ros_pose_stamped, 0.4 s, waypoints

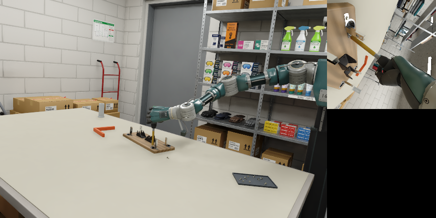R 505 -743 138, -33 -91 -26, 94 -32 -6, 0, tips 35 64 103, 20 38 67, 5 36 67, -10 33 62, -22 32 60. Base. Camera 1483 64 420, -79 -58 -18, -60 79 9
pose: {position: {x: 0.5049, y: -0.7428, z: 0.1380}, orientation: {x: 0.636, y: 0.475, z: -0.507, w: 0.335}}
gripper: {position: 0.0000}
thumb: {thumb_x: 0.0350, thumb_y: 0.0640, thumb_z: 0.1026}
index: {index_x: 0.0201, index_y: 0.0379, index_z: 0.0674}
middle: {middle_x: 0.0055, middle_y: 0.0364, middle_z: 0.0673}
ring: {ring_x: -0.0097, ring_y: 0.0329, ring_z: 0.0625}
little: {little_x: -0.0219, little_y: 0.0317, little_z: 0.0599}
base: {forward: 0.0000, left: 0.0000, turn_left: 0.000}

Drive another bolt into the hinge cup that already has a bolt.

pose: {position: {x: 0.5077, y: -0.7393, z: 0.1423}, orientation: {x: 0.626, y: 0.471, z: -0.520, w: 0.340}}
thumb: {thumb_x: 0.0344, thumb_y: 0.0654, thumb_z: 0.1017}
index: {index_x: 0.0209, index_y: 0.0468, index_z: 0.0567}
middle: {middle_x: 0.0055, middle_y: 0.0444, middle_z: 0.0613}
ring: {ring_x: -0.0105, ring_y: 0.0437, ring_z: 0.0537}
little: {little_x: -0.0218, little_y: 0.0396, little_z: 0.0497}
base: {forward: 0.0000, left: 0.0001, turn_left: 0.000}
